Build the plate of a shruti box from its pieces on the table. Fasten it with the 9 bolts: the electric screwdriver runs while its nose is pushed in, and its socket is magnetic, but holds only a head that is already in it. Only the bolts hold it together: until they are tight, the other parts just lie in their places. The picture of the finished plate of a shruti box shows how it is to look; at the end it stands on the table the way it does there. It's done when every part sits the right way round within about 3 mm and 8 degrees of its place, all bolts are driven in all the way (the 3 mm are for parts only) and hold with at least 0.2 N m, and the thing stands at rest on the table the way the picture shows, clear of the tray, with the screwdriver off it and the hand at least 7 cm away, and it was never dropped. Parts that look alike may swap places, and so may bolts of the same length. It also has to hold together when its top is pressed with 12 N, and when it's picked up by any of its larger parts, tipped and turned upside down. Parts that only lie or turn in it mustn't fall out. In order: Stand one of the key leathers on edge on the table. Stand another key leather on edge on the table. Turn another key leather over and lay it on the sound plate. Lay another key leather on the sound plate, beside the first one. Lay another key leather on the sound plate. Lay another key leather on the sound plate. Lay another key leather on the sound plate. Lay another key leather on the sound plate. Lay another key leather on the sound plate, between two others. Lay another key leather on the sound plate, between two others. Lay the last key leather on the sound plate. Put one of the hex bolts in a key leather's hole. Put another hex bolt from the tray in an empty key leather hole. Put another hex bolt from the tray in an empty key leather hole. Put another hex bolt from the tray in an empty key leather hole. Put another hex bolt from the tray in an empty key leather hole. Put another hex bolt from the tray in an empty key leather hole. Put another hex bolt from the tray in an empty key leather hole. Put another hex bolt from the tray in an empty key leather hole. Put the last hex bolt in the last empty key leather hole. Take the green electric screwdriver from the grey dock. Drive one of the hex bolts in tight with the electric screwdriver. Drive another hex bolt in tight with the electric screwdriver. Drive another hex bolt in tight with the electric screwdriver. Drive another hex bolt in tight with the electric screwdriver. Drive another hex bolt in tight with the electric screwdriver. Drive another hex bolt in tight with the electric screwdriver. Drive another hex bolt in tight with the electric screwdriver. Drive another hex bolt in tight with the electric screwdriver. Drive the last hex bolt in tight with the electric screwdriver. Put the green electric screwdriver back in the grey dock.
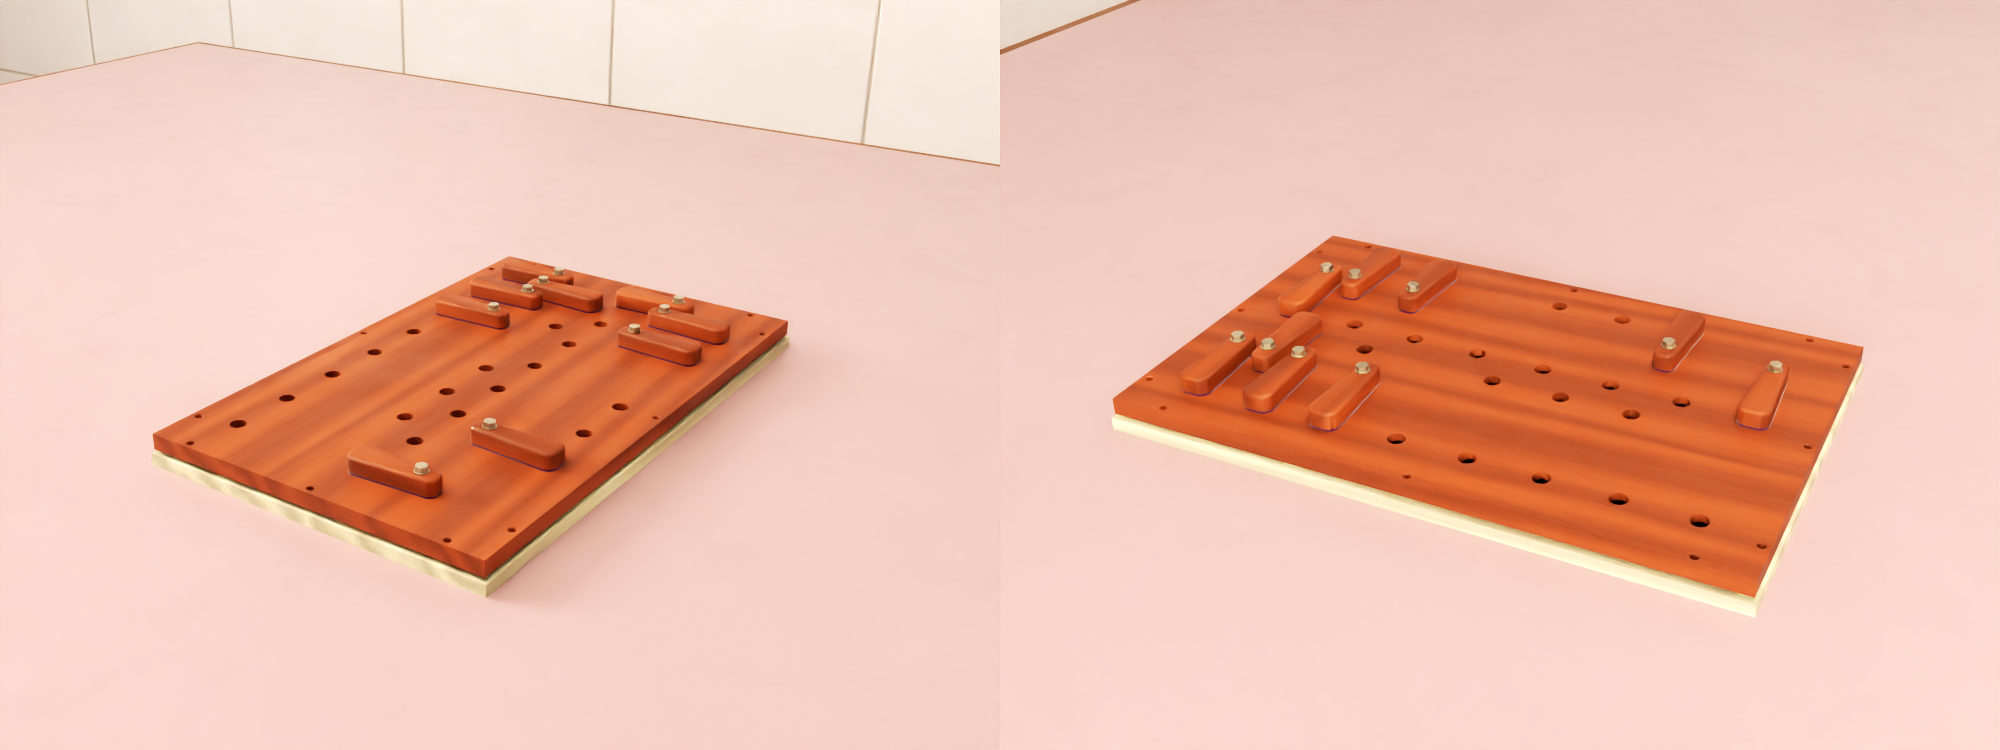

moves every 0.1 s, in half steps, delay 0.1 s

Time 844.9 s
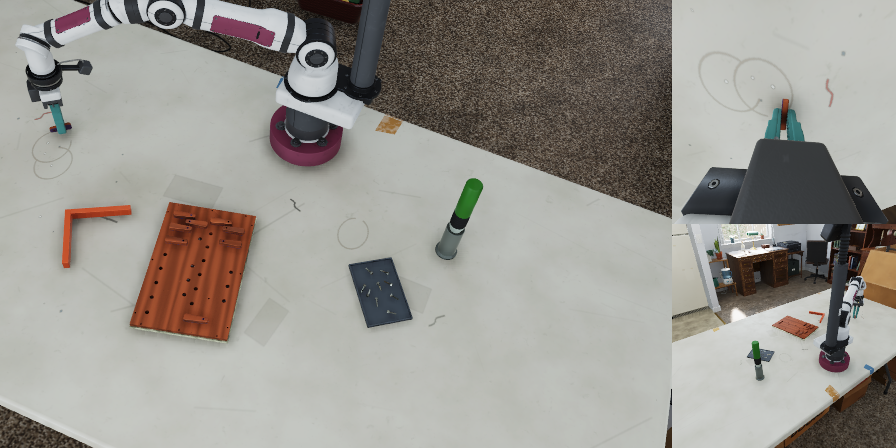C554 R377809527500600501473499596008

R500498500500556500500
R500504500500546500500
R500508500500534500500
R500512500500520500500
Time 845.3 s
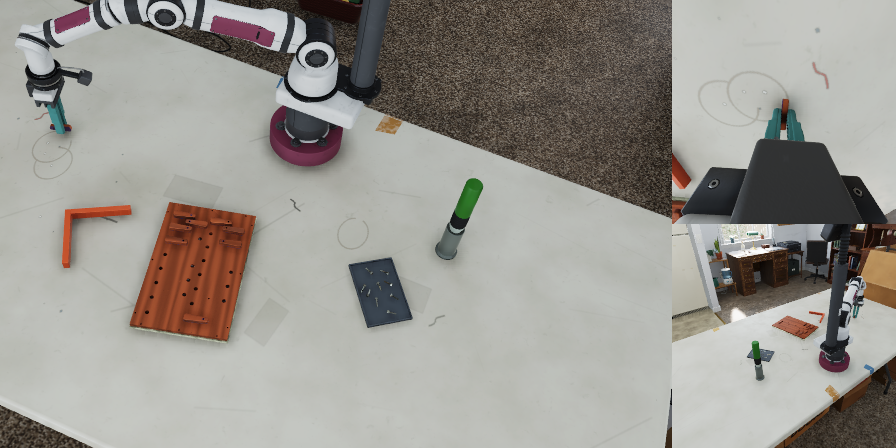C554 R377809527501600500507500600008

R500514500
R500512500
R500508500500500502515
R500504500500500502512
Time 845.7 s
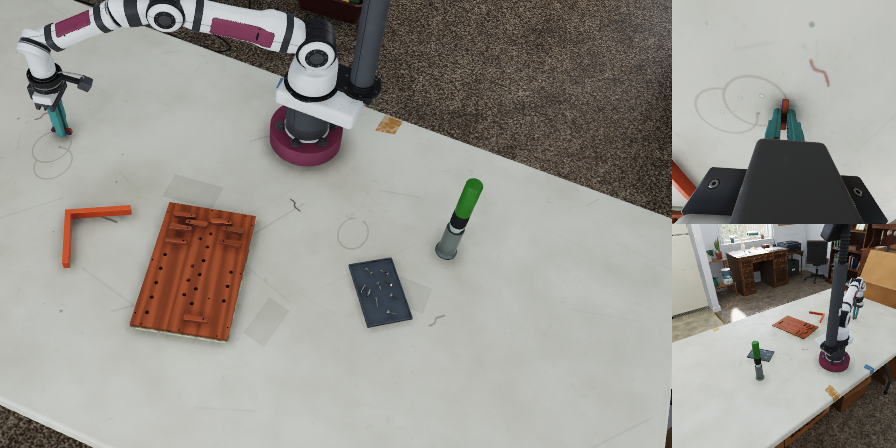C554 R377812527501600500516500599008

R500502500500500500500
hold
R500500500
hold
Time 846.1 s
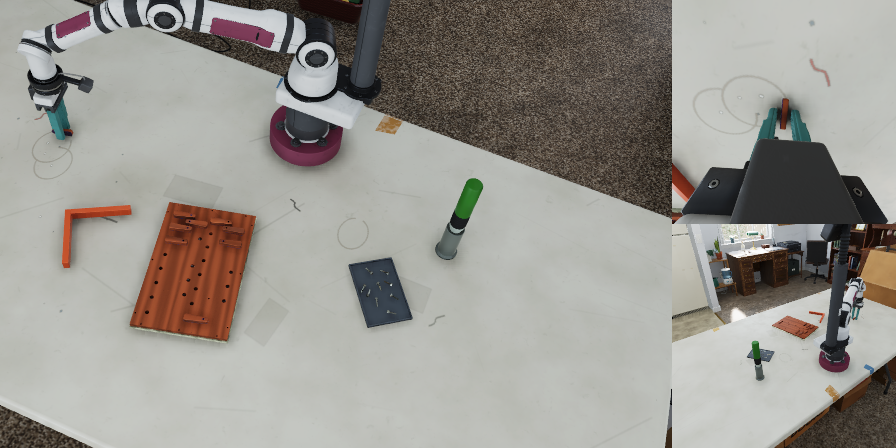C554 R378812527501600500516500599020

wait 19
R500494500500498500500
R500486500498494500500
R500484500492484501500
R500490500487474504538
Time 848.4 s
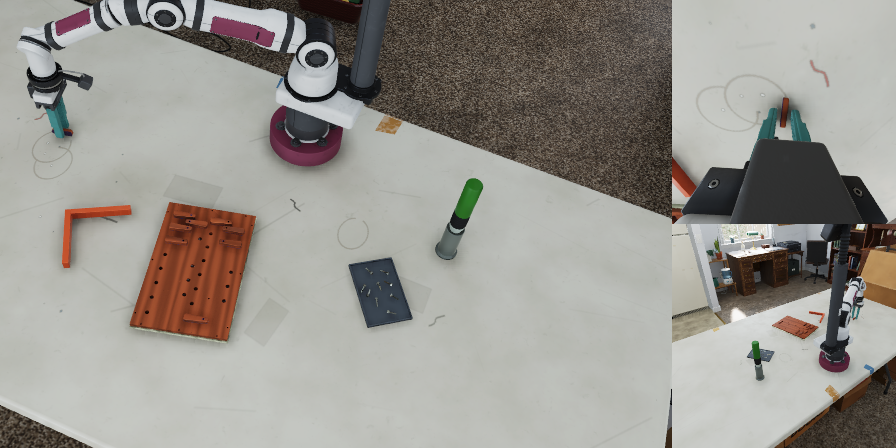C554 R377810527500600499513501599020

R500492500481462507500
R498492500477452508500
R498492500475446510500
R500494500474446514500
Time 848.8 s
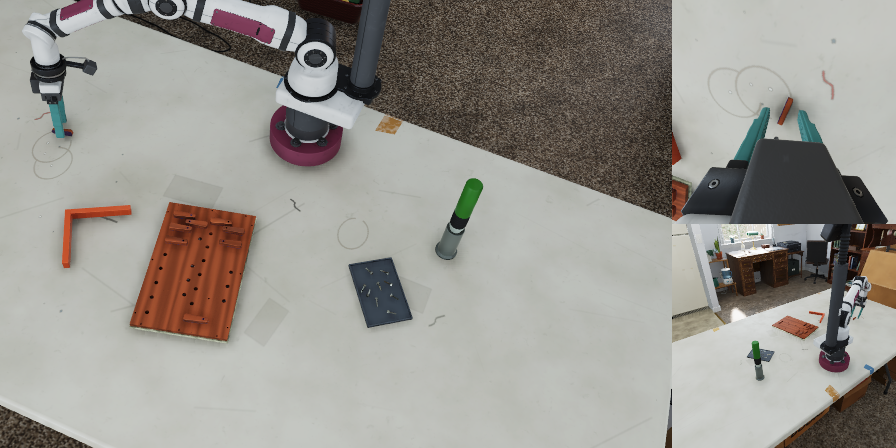C554 R377809527498599485483515597049

R500494500475448518500
R500494500475448520500
R498494502475448522500
R498494502476450526500
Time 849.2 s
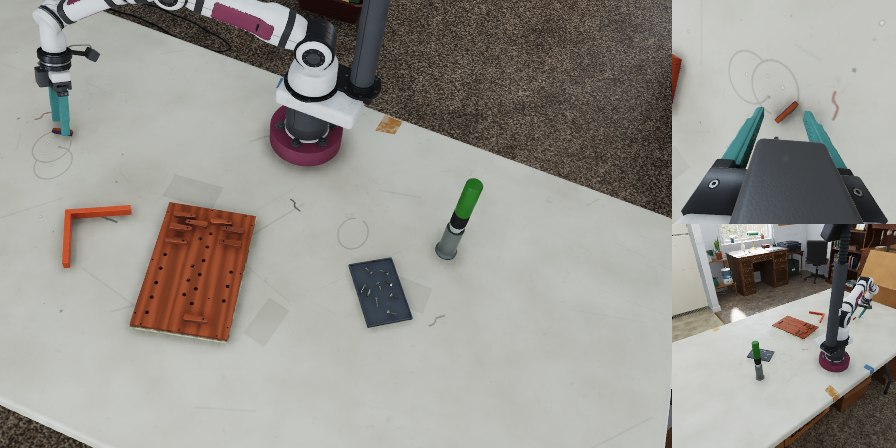C554 R377808526495594465445526579058

R500494500476450528500
R500494500479452530500
R498494500477454532500
R498496500478454536500
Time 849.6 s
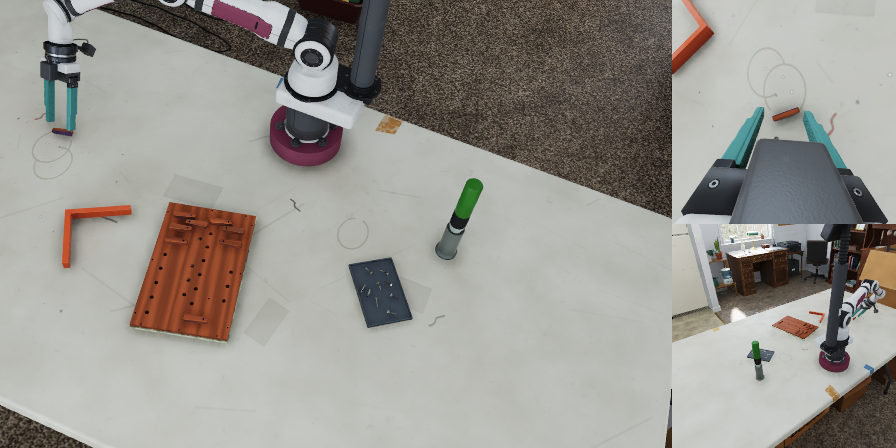C554 R376806526492585448417523550058

R500496500479458536500
R500498502481464533500
R500500500486474527500
R500502500491484518500
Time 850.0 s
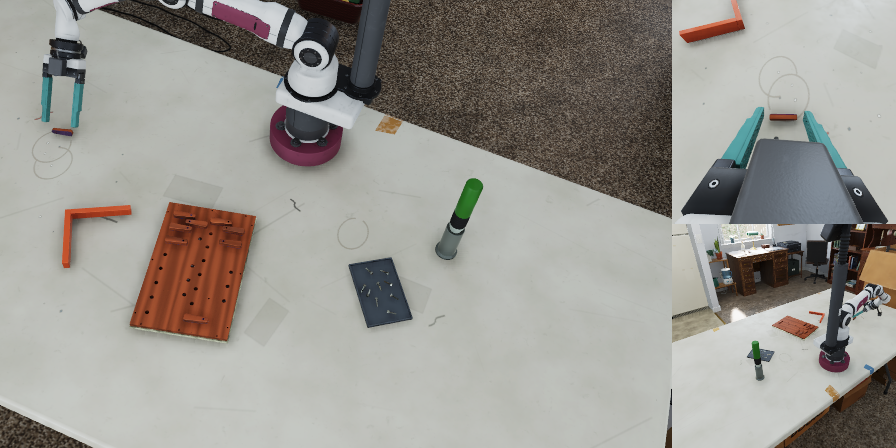C554 R376805526490575435403508524058

R500502500495492509500
R500502500
hold
hold
hold
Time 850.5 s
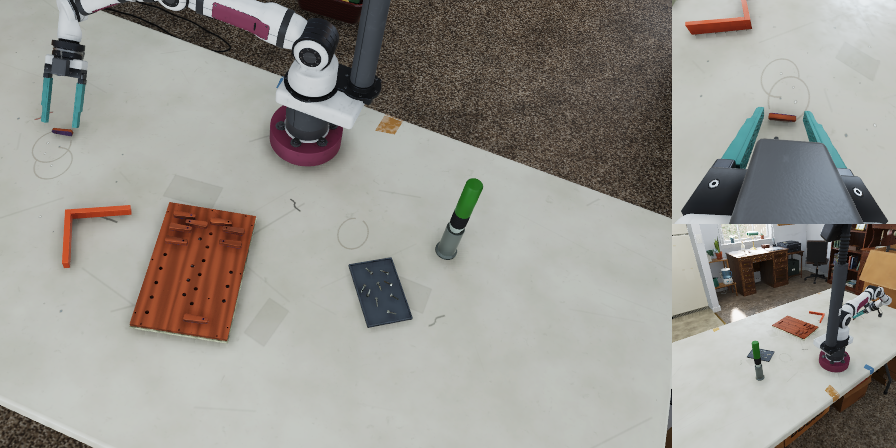C554 R376806526489571431401501516058

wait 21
R500504500
R502512498
R502518498
R502518498
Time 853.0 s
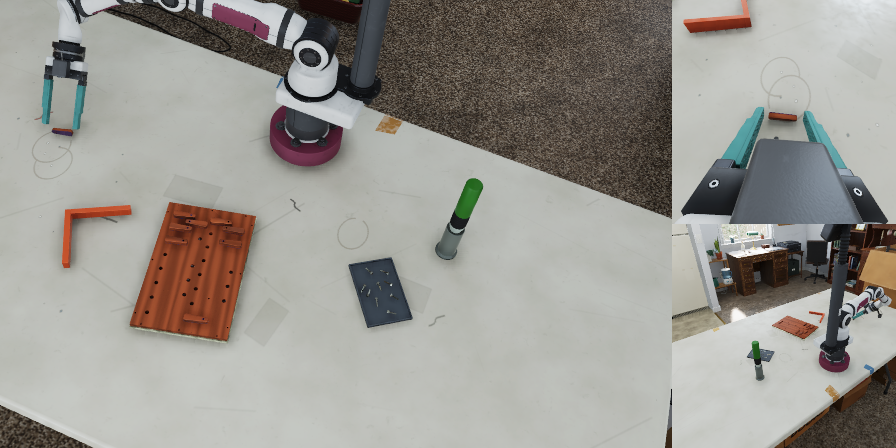C554 R376807525489571431401501516058

R502516498
R502514498
R500512500
hold
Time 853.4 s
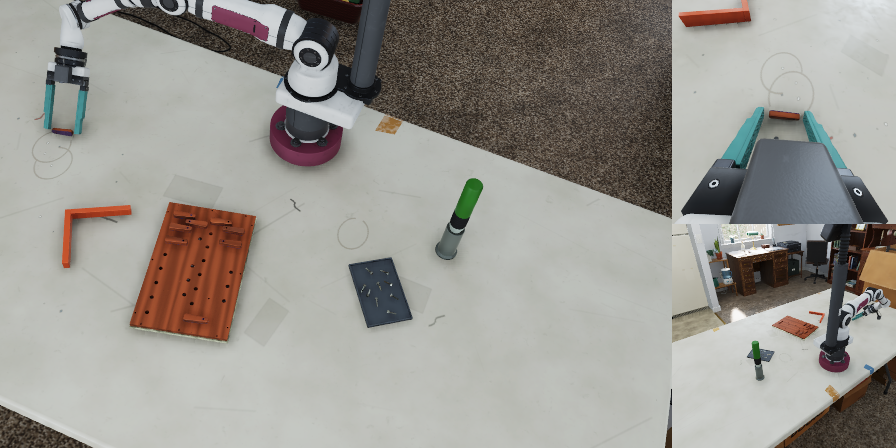C554 R377810525489571431401501516058

R500504502
R500502500500500500460
R500502500500498500460
R500502500500498500460
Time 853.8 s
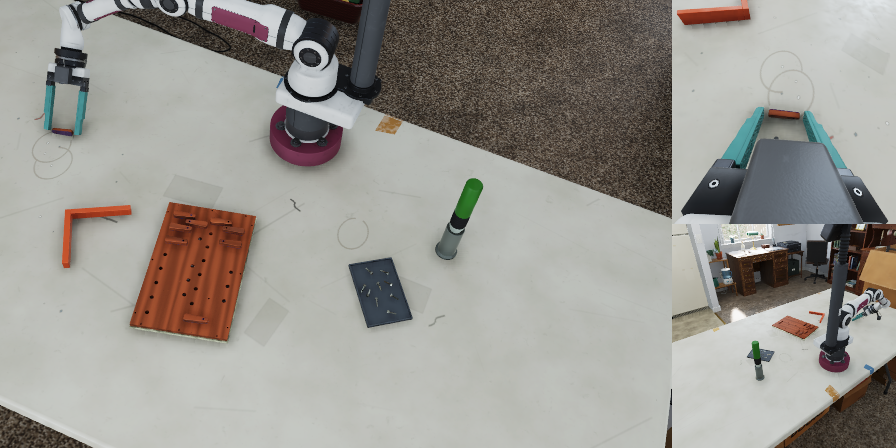C554 R376811525489571431401501516053

R500502500500500500460
R500502500500502500490
R500502500500500500490
R500502500500500500490
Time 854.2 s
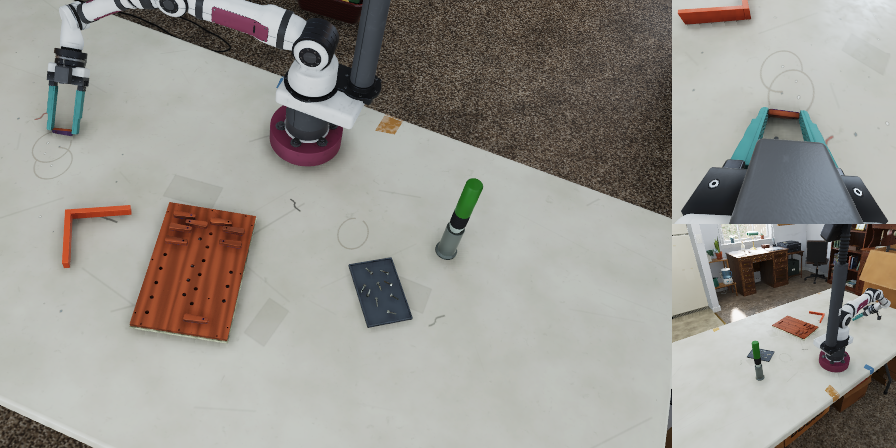C554 R376811525489571431401501516046

hold
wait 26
R502492498
R503480495504500499500
R512474488516500497500
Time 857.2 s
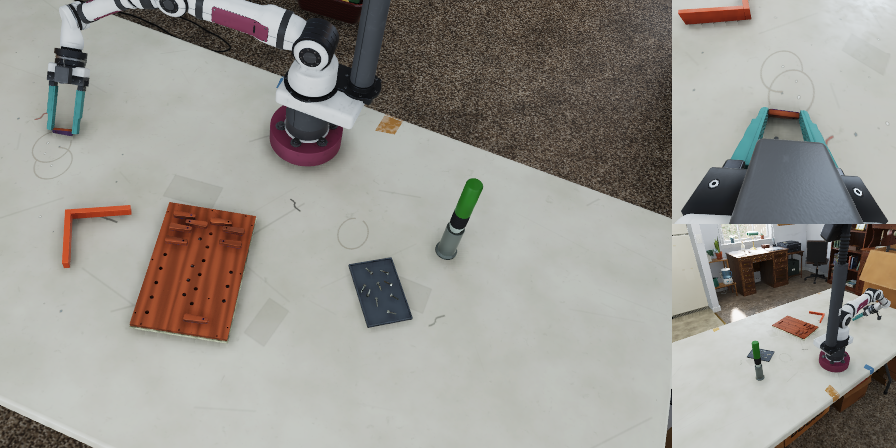C554 R377810525489571431401501516046

R529476477532498497500
R543480467548498494500
R554484459557498491500
R558490458559498490500
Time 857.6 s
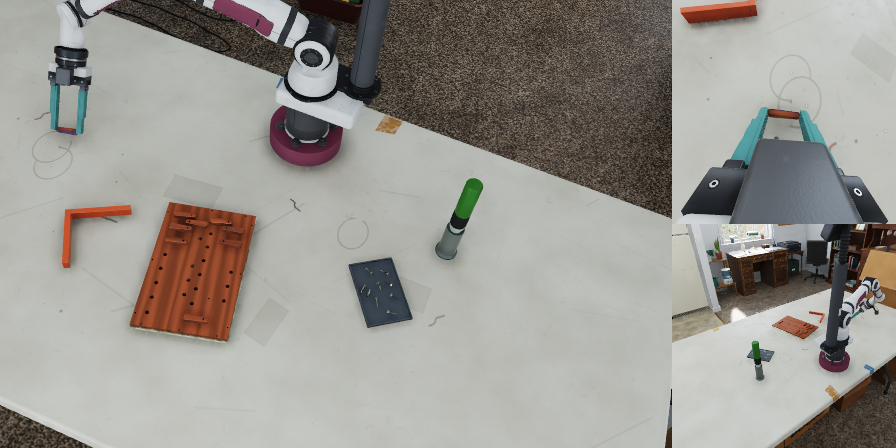C554 R382806521490584447401499516046

R556494458557498491500
R552498461555496491500
R551498463556496493500
R553500463558498493500
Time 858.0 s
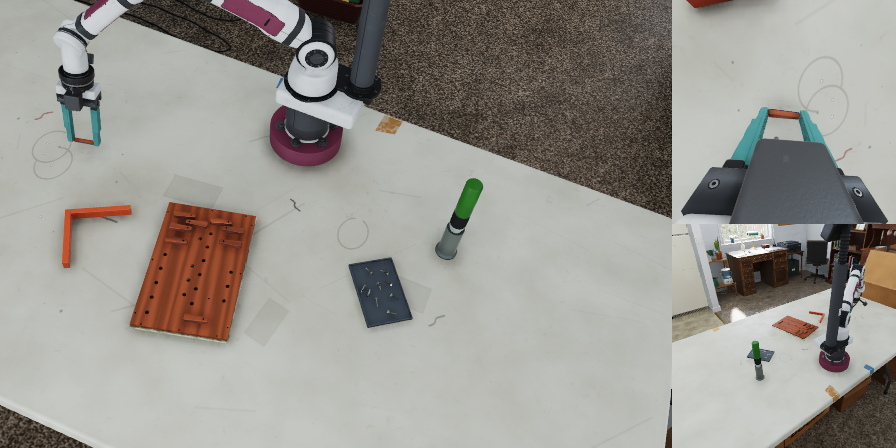C554 R393805513496599485401498514046

R556500460562500492500
R558502460563500490500
R559502462565498491500
R559506464563498492500
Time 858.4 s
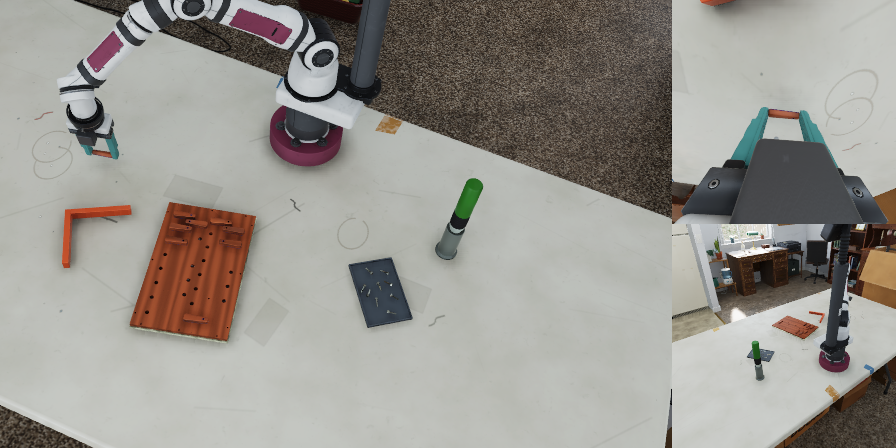C554 R403805506500598521401497512046

R557510466560500492500
R548516472549500492500
R535522480536500494500
R520522489520500497500
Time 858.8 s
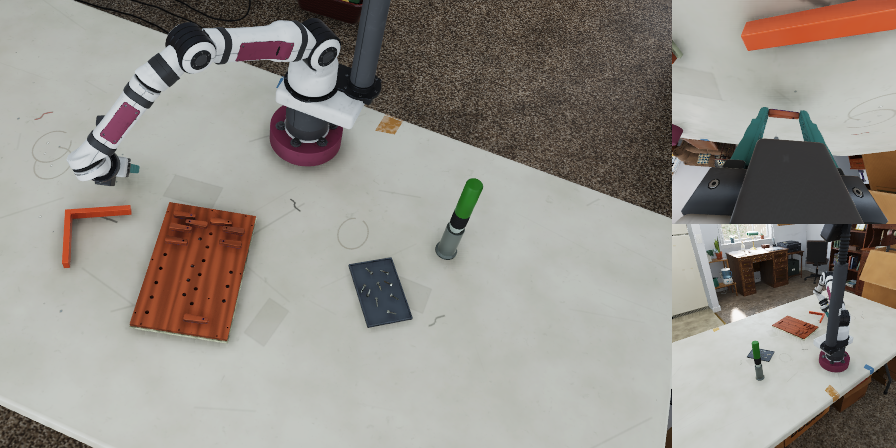C554 R415806499504579561401498510046

R510520496508500499500
R502516500
R500510500500500500515
R500506500500500500507
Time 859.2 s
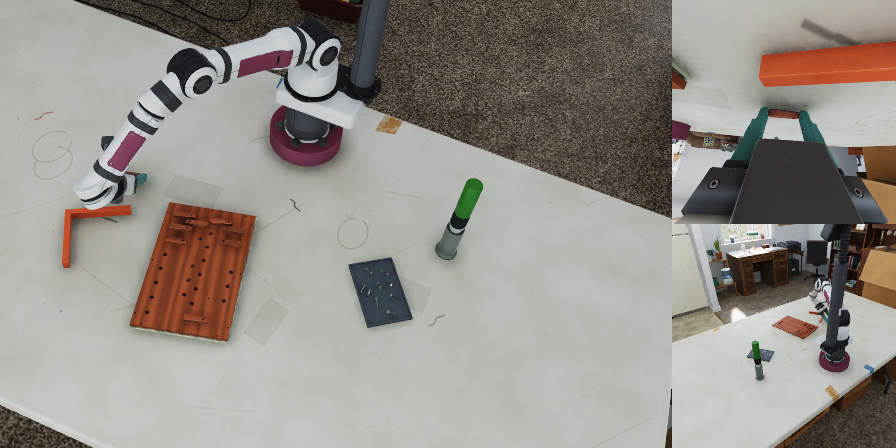C554 R419811497506570571400499510046

hold
hold
R498500500
hold
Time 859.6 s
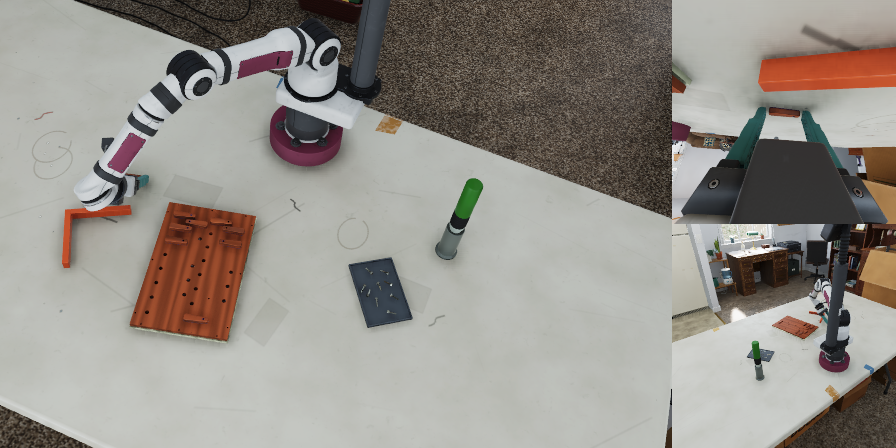C554 R419811497506570571400499510053

hold
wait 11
R500494500498500500500
R500486500496500501500
R500484500486500502500
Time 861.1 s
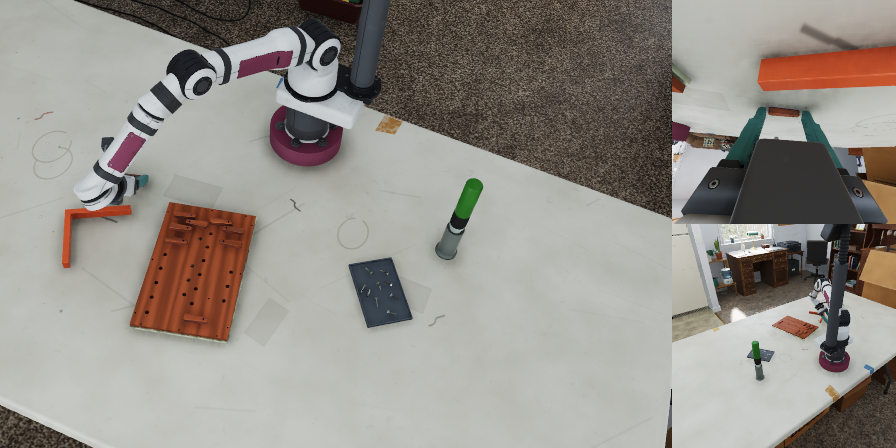C554 R419811497506570571400499510053

R500488500474502504505
R500492500460504504500
R500492500450504506500
R500492500444504507500
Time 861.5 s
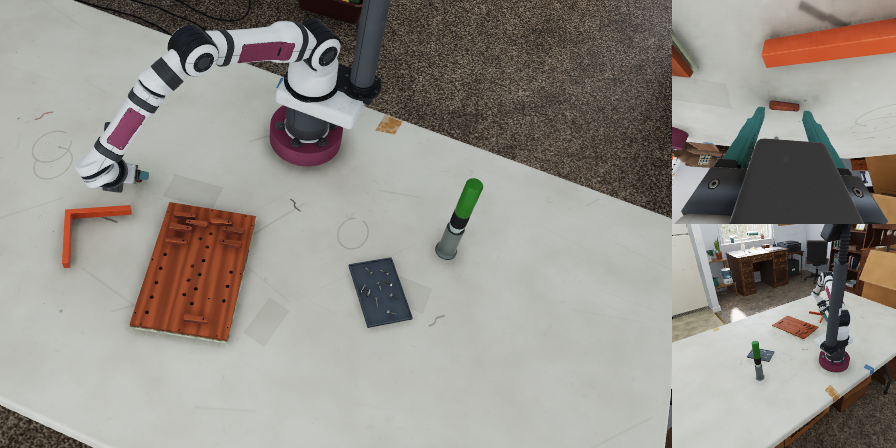C554 R419809497505580560401498511056

R502492500440504508500
R500492500444504505500
R500494498450504504500
R498498498464504504500
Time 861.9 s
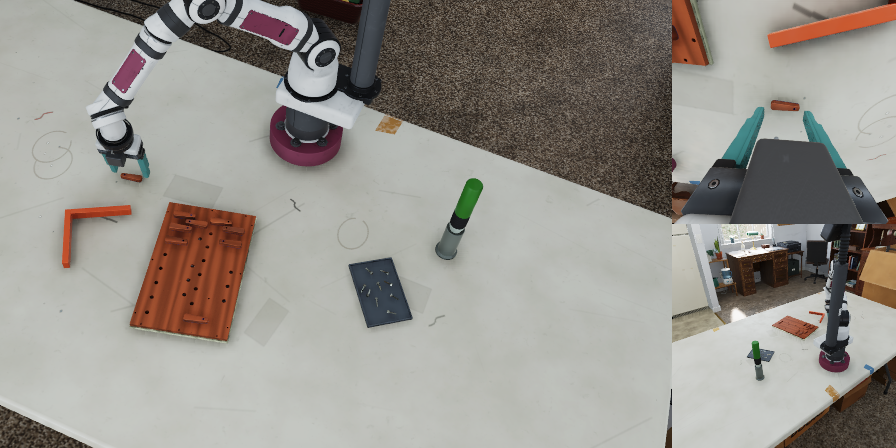C554 R420807497502597524401498514058

R498502500478502504500
hold
R500500500496500499500
hold
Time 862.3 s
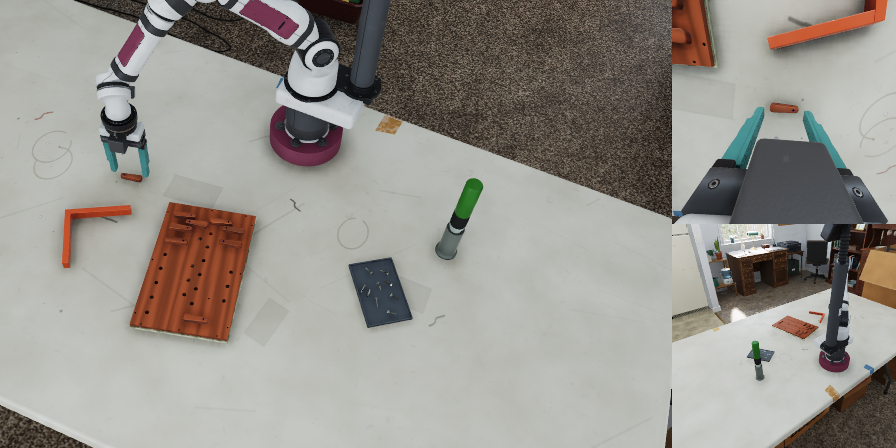C554 R419807496499600501401499516058

hold
hold
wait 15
R500504500
R500512500500502500500
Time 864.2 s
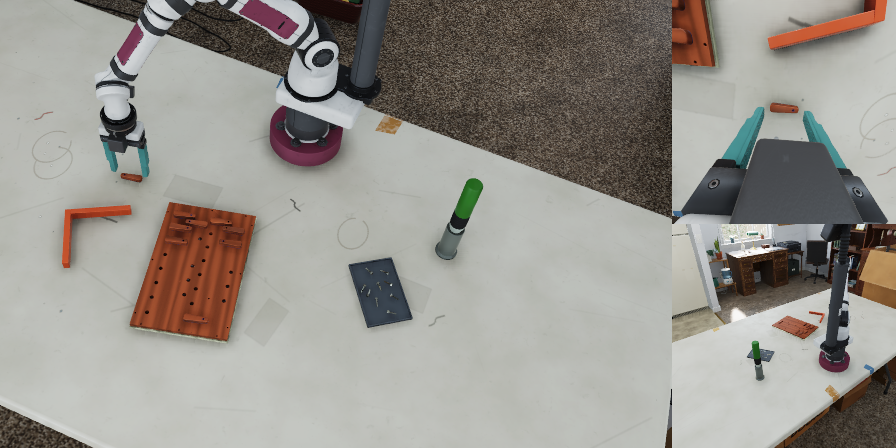C554 R419807496500600500401500516058

R498518500
R498518498
R500516498
R500514498
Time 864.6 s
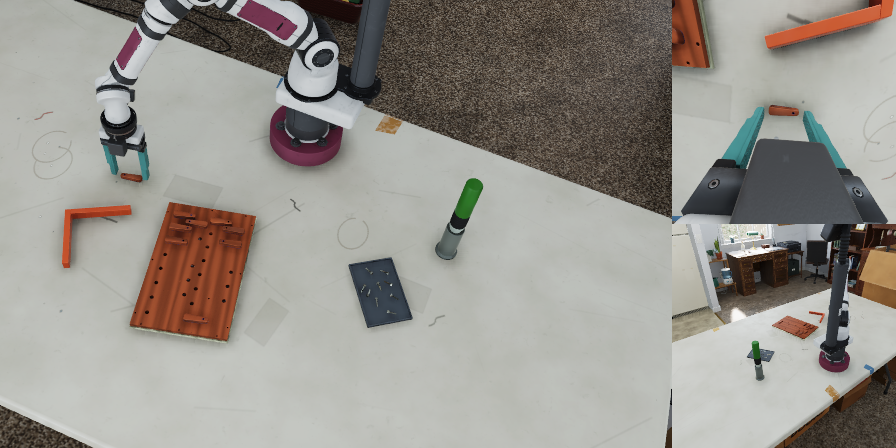C554 R419810496500600500401500517058

R500510500
R500506500
R500504500
R500502500
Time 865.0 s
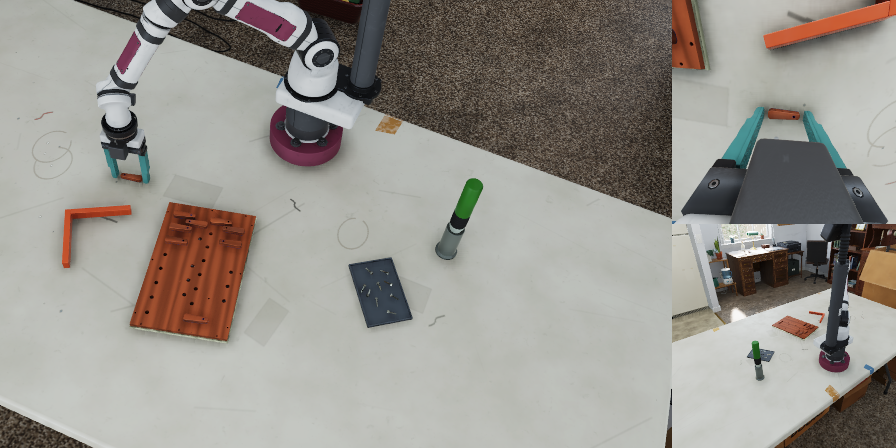C554 R419812496500600500401500517058

hold
R500500500500500500460
R500500500500500500460
R500500500500500500460
R500500500500500500460
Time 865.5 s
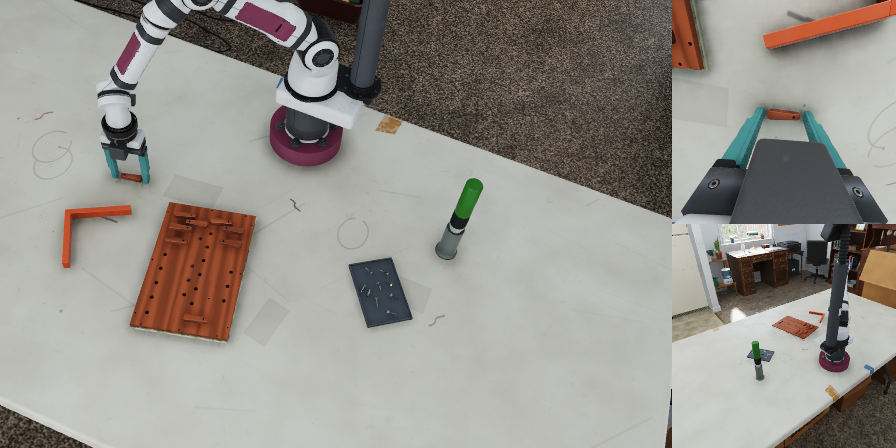C554 R419813496500600500401500517055

R500500500500500500490
R500500500500500500490
R500500500500500500490
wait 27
R500496500
R500486500
R503472495
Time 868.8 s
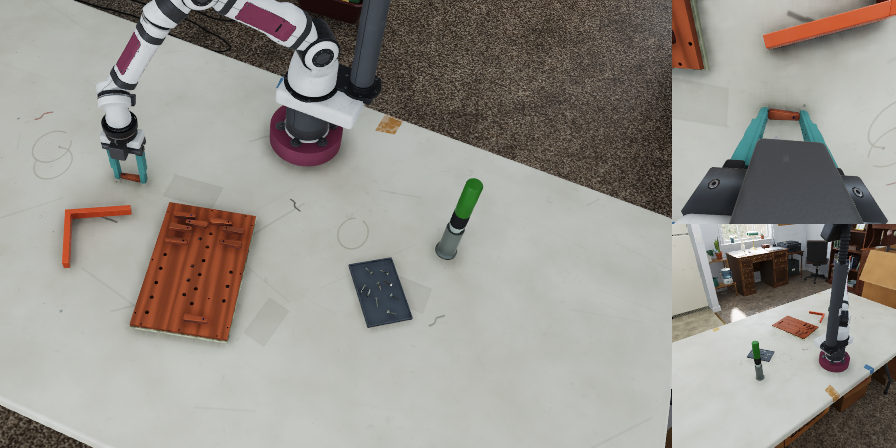C554 R419813496500600500401500517046

R512464476
R525462453
R535468431
R543476418
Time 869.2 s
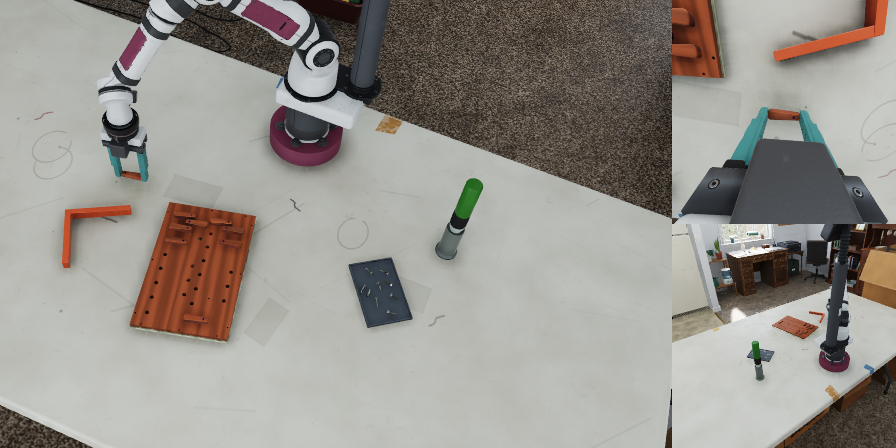C554 R421806491499600501401499517046

R548484411
R552488410
R554490410
R556492410498498498500
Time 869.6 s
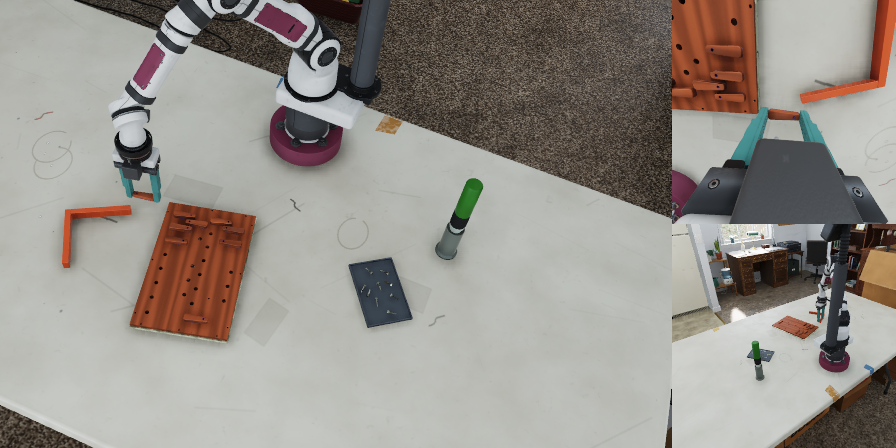C554 R430802476499600501401499517046

R558494411
R559496413
R561498415
R561498415
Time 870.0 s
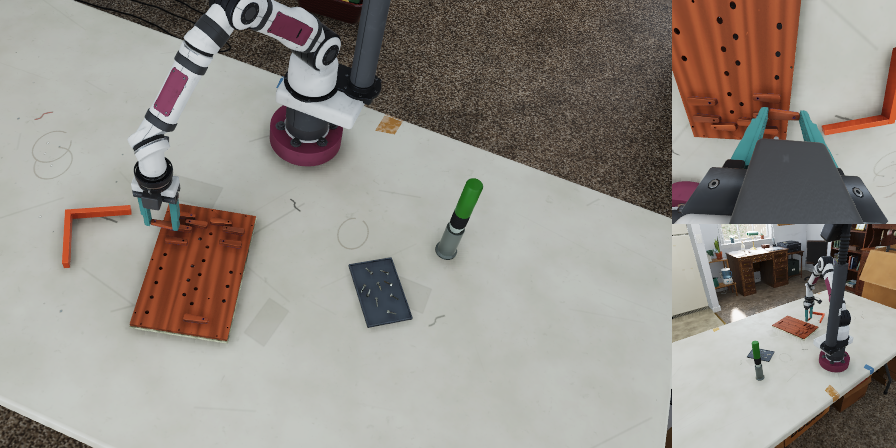C554 R443800455499600501401499516046

R561498417
R563498417498498498500
R566504418
R566508422
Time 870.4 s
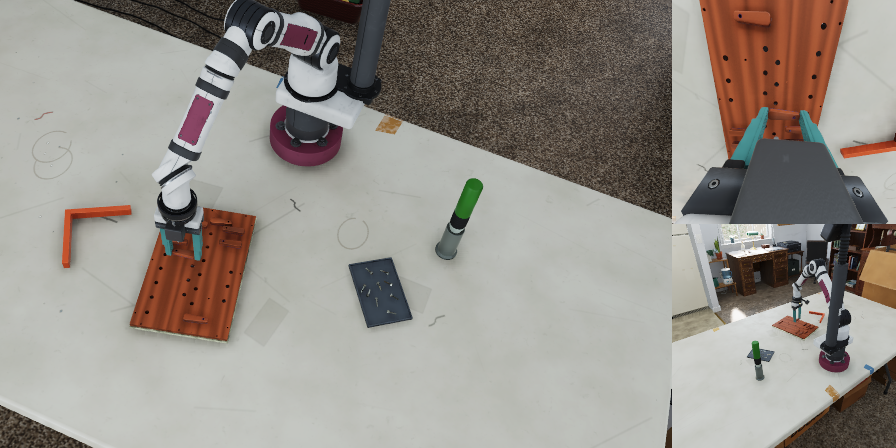C554 R456800438499600501401499516046

R563516429
R553522439
R536528460
R519526479
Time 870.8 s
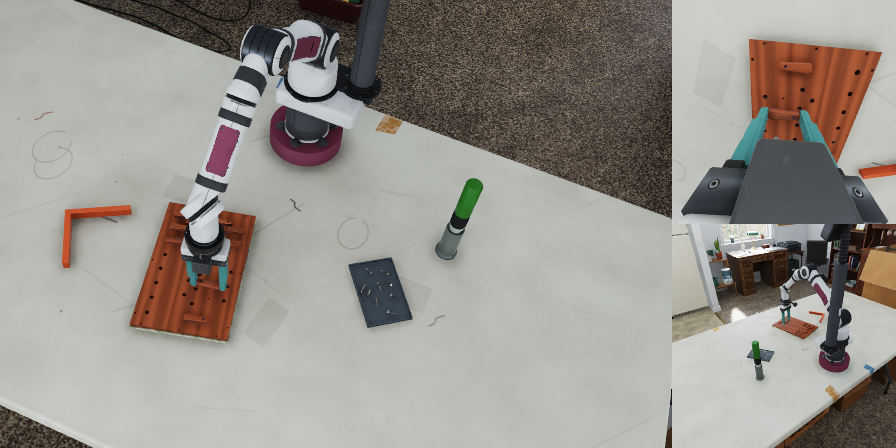C554 R469802424500600501401499515046

R507516491
R502506498
hold
hold
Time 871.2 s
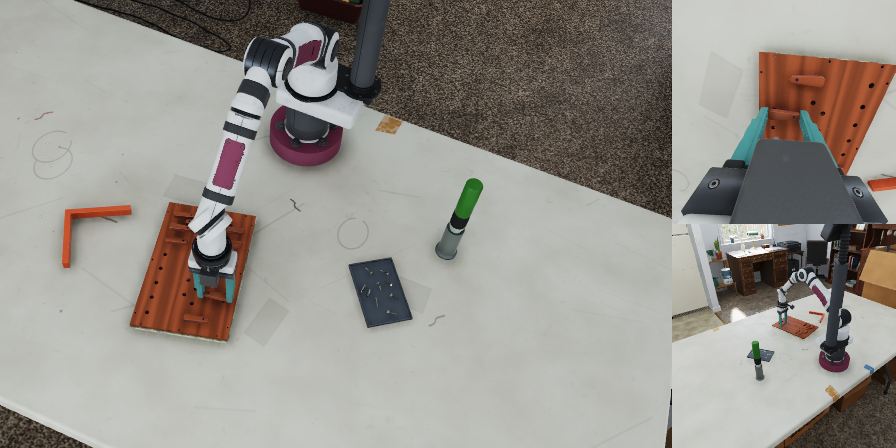C554 R471806421500600500401500515046

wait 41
R500502500
R500506500
R500510498
R502510498
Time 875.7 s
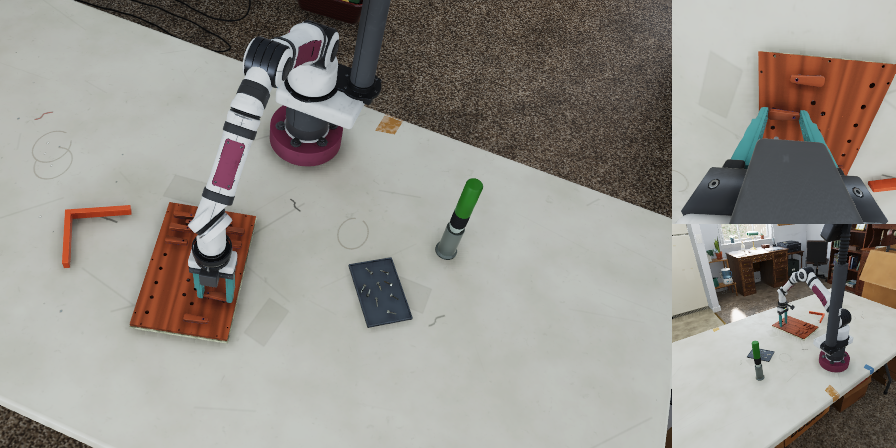C554 R471807421500600500401500515046

R502508500
R500506500
R500504500
R500504500
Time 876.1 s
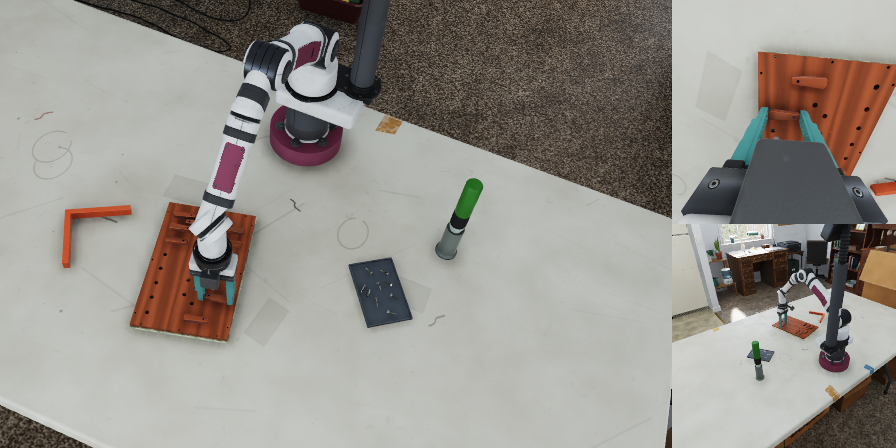C554 R472808421500600500401500515046

hold
hold
R500500500500500502514
R500500500500498500507
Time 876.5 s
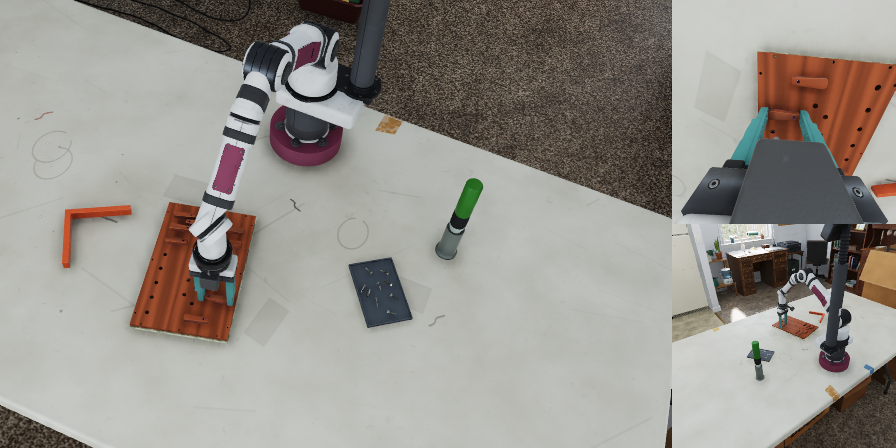C554 R472809421500600500401500515046

hold
R500502500500500500500
hold
hold
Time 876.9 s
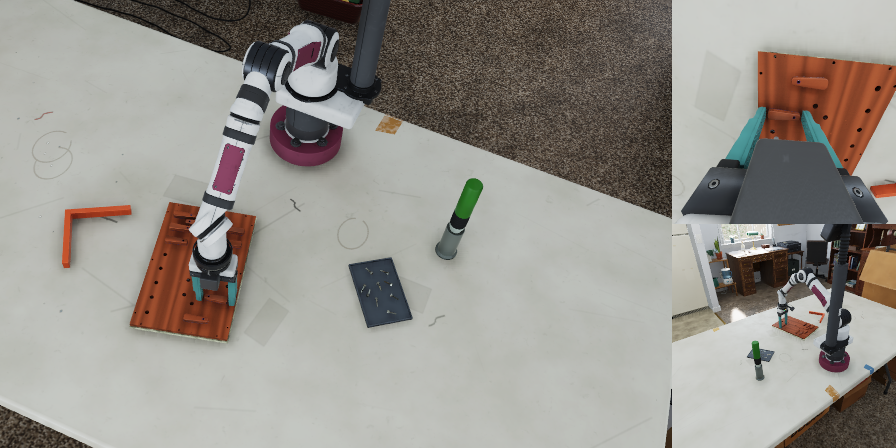C554 R472809421500600500401500515053

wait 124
R500500500
R500488500
R502474500500502500500
R522466496499512494500
R547466492498524488468
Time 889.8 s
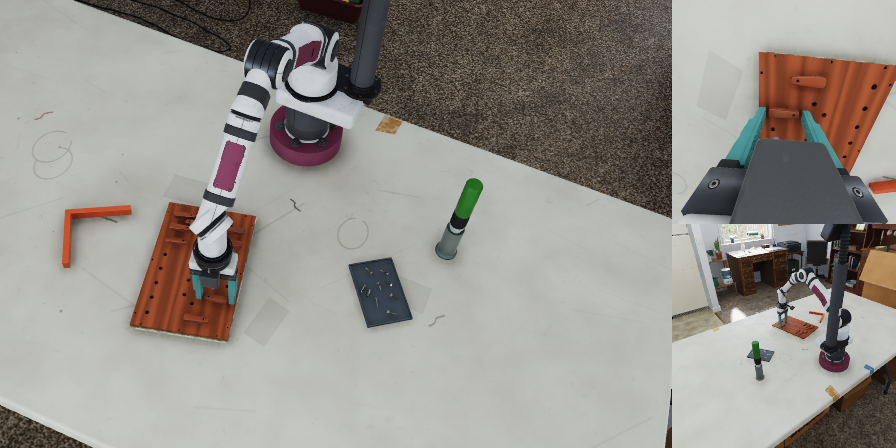C554 R472806421500600500401500515053

R573474490501538480500
R593484487501550471500
R606492489503556469500
R610494490505558469500
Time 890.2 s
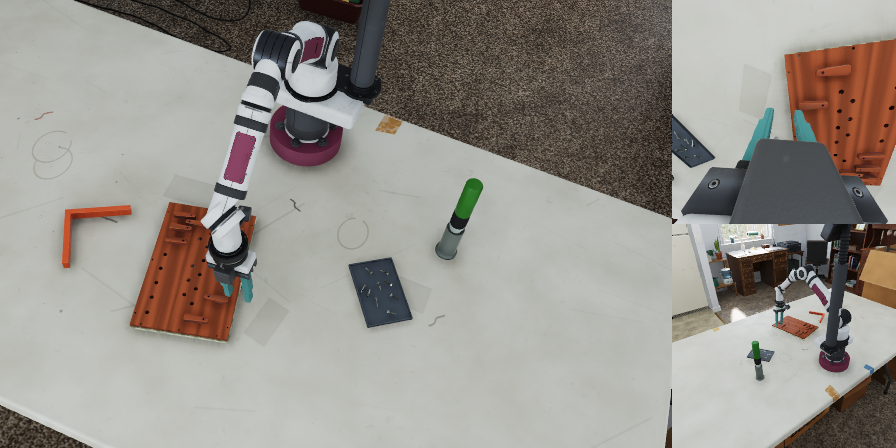C554 R486801419513599499409512540023

R610498492509558466500
R612500494510556464500
R611502496515556465500
R611502498517554465500
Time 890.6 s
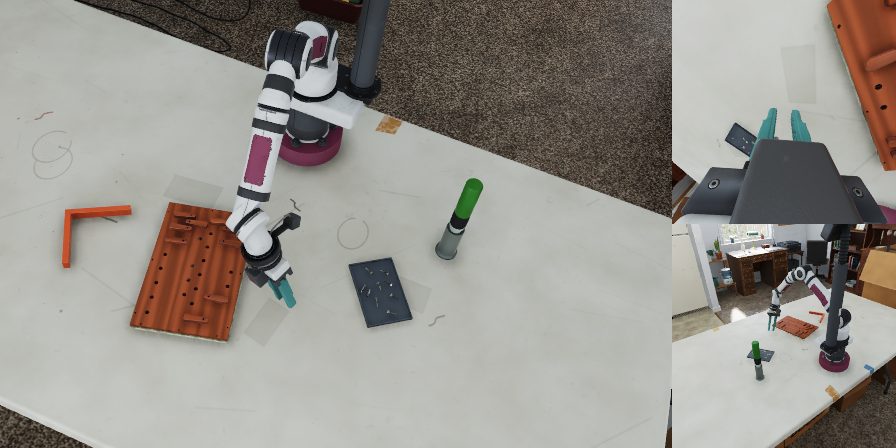C554 R509801418533594494438526574021

R611502500520552462500
R609502500522552462500
R610504502524550464500
R610508504526548463500
